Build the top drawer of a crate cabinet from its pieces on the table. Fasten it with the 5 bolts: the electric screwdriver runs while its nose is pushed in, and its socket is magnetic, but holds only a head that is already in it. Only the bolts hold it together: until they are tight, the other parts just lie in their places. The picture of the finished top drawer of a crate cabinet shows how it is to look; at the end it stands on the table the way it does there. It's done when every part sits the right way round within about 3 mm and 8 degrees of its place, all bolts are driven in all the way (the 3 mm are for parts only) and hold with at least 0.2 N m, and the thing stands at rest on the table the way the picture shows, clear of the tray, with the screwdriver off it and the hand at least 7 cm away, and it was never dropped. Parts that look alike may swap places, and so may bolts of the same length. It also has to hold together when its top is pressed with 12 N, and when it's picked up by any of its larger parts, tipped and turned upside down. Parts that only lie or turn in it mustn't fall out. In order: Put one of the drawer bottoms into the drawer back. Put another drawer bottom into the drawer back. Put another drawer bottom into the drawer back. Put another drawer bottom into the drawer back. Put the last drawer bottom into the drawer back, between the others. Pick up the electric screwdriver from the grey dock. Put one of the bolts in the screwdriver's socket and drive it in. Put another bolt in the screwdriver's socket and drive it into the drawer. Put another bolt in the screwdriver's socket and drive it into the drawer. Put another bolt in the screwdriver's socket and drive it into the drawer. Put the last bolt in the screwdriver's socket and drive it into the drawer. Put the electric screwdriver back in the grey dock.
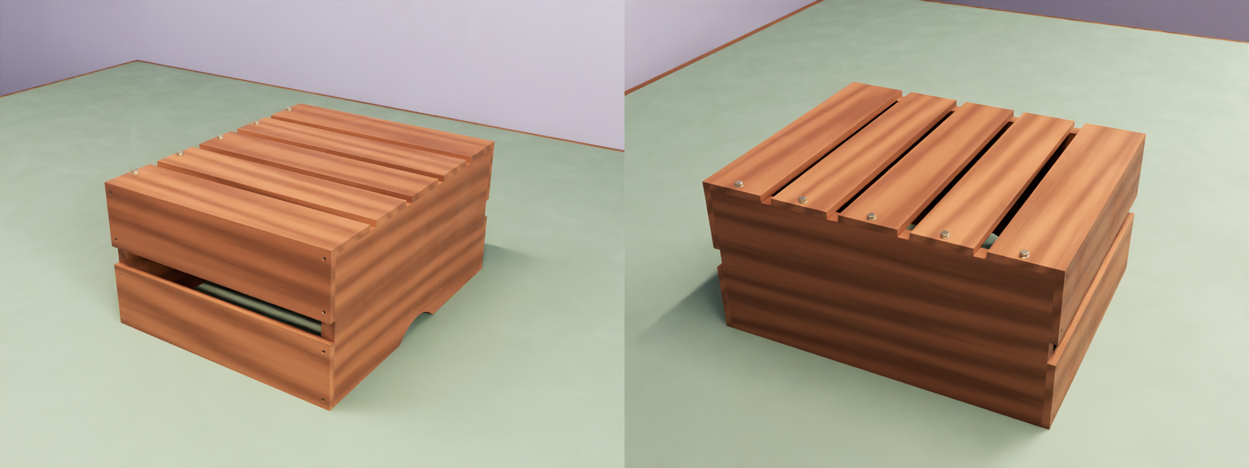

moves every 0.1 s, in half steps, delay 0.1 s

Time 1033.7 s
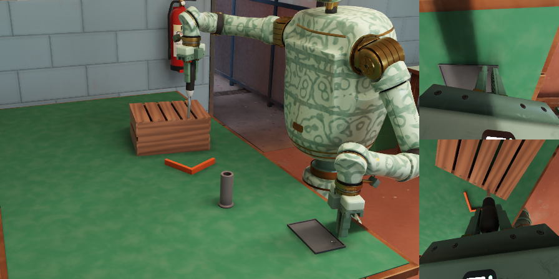C522 R483610679500600501558499582031e506567747 L592673530500600500518500402011e652634567

hold
hold
R500510500
hold
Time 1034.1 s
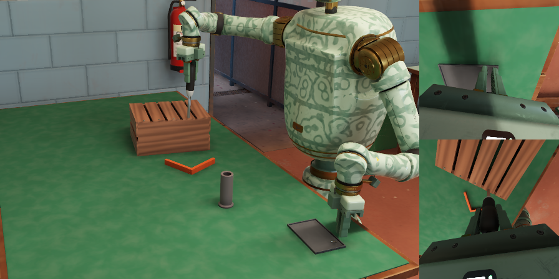C522 R483610679500600501558499582031e506567747 L592673530500600500518500402011e652634567

hold
R500510500
hold
R500512500
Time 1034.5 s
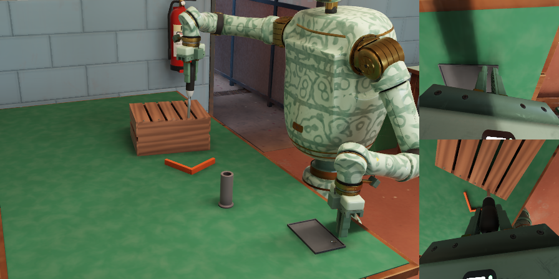C522 R483610679500600501558499582031e506567747 L592673530500600500518500402011e652634567

hold
hold
hold
hold
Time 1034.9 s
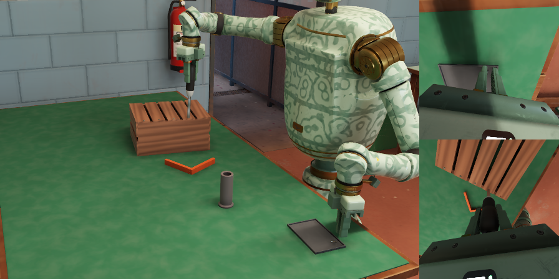C522 R483610679500600501558499582031e506567747 L592673530500600500518500402011e652634567

hold
hold
hold
hold
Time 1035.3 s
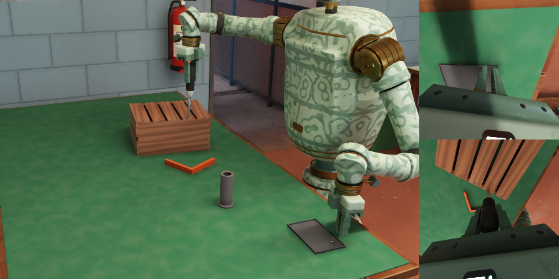C522 R483610679500600501558499582031e506567747 L592673530500600500518500402011e652634567

hold
hold
hold
hold
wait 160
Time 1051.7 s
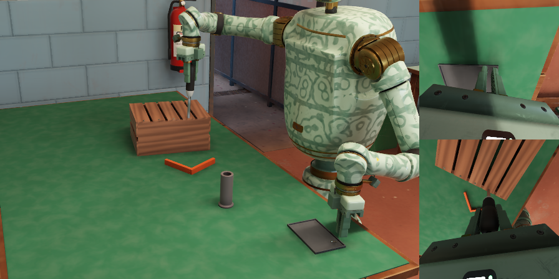C522 R483610679500600501558499582031e506567747 L592673530500600500518500402011e652634567

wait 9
R500510500
R500506500 L498502500500498500500
R500498500 L494504499500496500500
R500482500 L490508500500494500500
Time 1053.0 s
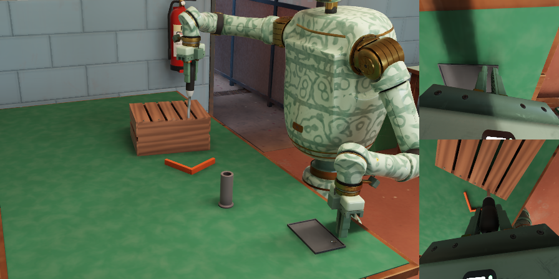C522 R483610679500600501558499582031e506567747 L592673530500600500519500402011e652634567

R502466498 L488514500500492500500
R507452491 L488518500500490500500
R513450482 L488518500500488500500
R522458465 L490516500500490500500
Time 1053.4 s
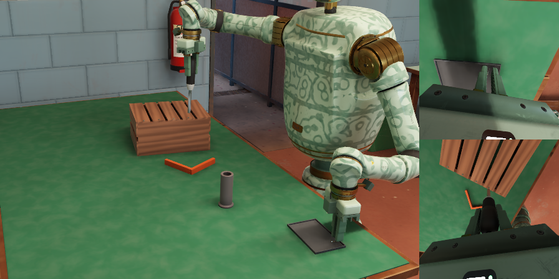C522 R483602678500600500558500582031e505564747 L589676530500600500525500403011e649635567

R533470446 L494514499
R545484428 L498510500500498500500
R553494417 L500506500500498502497
R558496414 L500504500500500502506
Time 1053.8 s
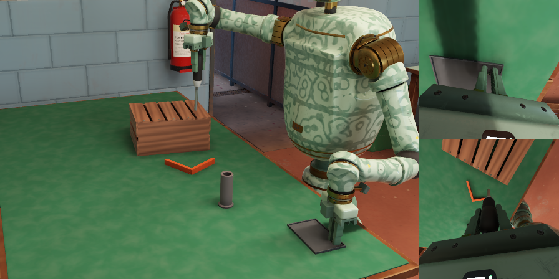C522 R491597666500600501558499582031e501559738 L588679529500600501529500404011e647636568

R560496410 L502502500500500500506
R558496410e475488411 L502502500500500500506e495504505
R556498412
R556500410
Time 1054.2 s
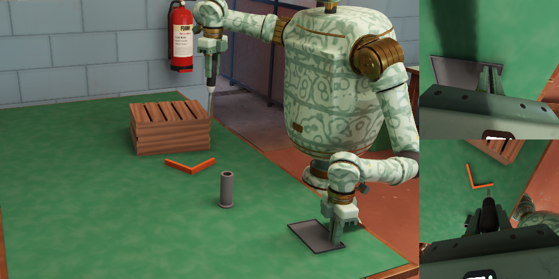C522 R503597647500600501558499582031e495555721 L588679529499600500529500404006e647636569

R559500408
R559500408 L500502500
R556500410
R556502412
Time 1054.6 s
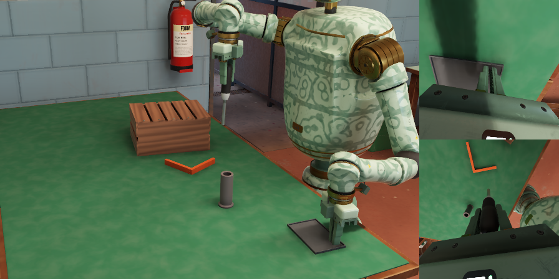C522 R516598628500600501558499582031e493552699 L588679529500600500529500404006e647637569

R556500410e519500402
R556498410
R556498412
R556500412
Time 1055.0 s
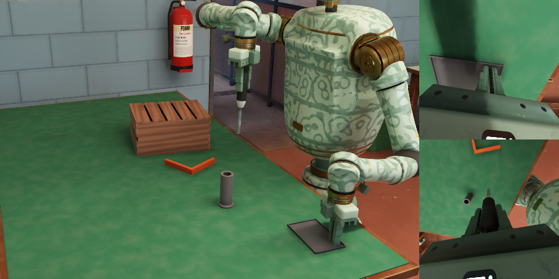C522 R528598609500600501558499582031e498550678 L588679529499600500529500404006e647636569

R554500409
R552500415
R545500428
R535500445
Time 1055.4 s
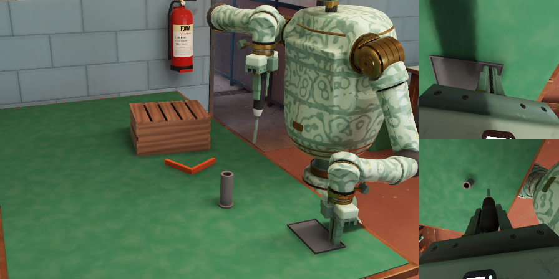C522 R539598591500600501558499582031e508549659 L588679529499600500529500404006e647636569

R524498463
R513496480
R504496490
hold
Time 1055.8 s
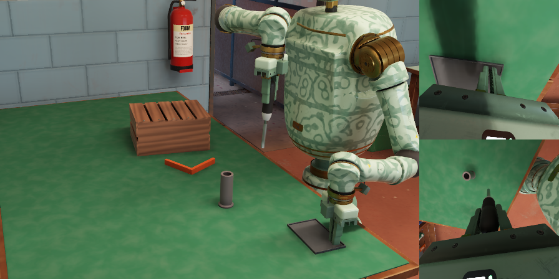C522 R544598584500600501558499582031e514549651 L588679529499600500529500404006e647636569

hold
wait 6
L498500498
L496500497
L492498497
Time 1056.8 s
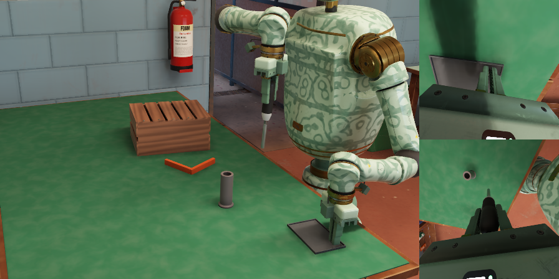C522 R543598584500600500558499582031e514549651 L587679529500600500529500404006e647636569

L492500497
hold
hold
L502500500500500500514
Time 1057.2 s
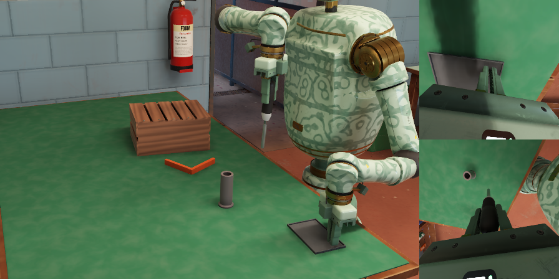C522 R543598584500600501558499582031e514549651 L586679529500600500529500404006e646636568

L502500502500500500505
L500500502500500500497
hold
L500500500500500500497
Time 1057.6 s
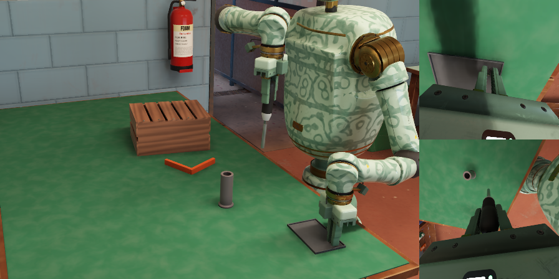C522 R543598584500600501558499582031e514549651 L586679529500600500529500404016e646636568

hold
hold
L504498501
L508498503
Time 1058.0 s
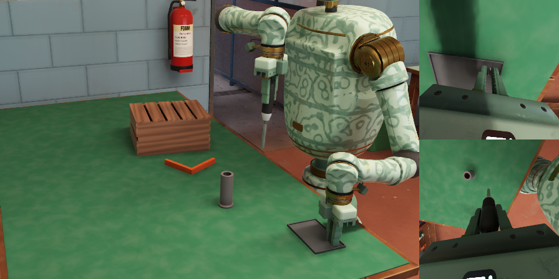C522 R543598584500600501558499582031e514549651 L586679529500600500529500404013e646636568

L510498504
L508498503500500500503
hold
L502502500500500500497
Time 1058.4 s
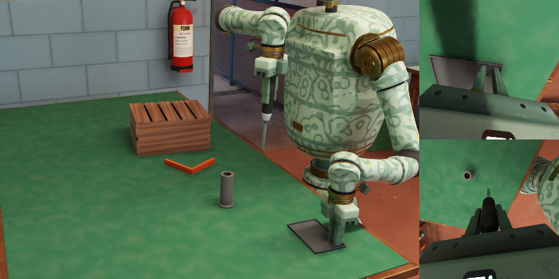C522 R543598584500600501558499582031e514549651 L588679529500600500529500404016e647636569

hold
L502502502500500500497
hold
L500502502500500500497
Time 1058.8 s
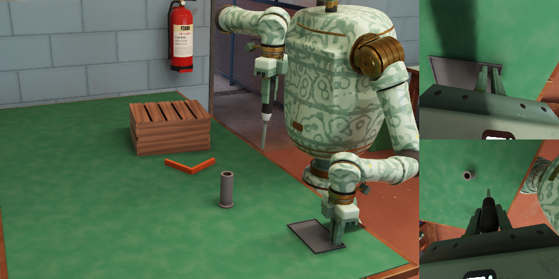C522 R543598584500600501558499582031e514549651 L588679529499600500529500404010e647636569

hold
L500502500500500500497
hold
hold
